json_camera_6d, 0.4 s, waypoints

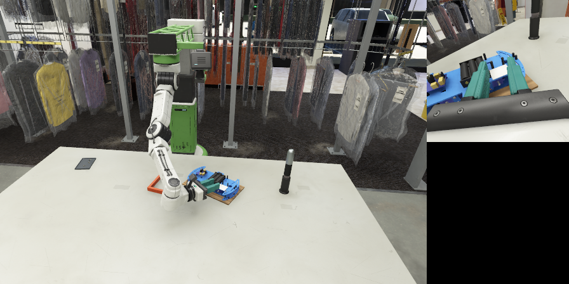R 4 192 1200, 79 -19 58, 60 38 -70, 32. Base. Camera 810, 2 -89 -46
{"arm": {"position": [0.004, 0.192, 1.200], "rotation": [0.089, -0.906, -0.413, 0.603, 0.379, -0.702], "gripper": 0.032}, "base": [0.000, 0.000, 0.000]}

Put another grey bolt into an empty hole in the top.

{"arm": {"position": [0.003, 0.192, 1.200], "rotation": [0.088, -0.906, -0.414, 0.601, 0.379, -0.703], "gripper": 0.032}, "base": [-0.041, -0.073, -0.001]}
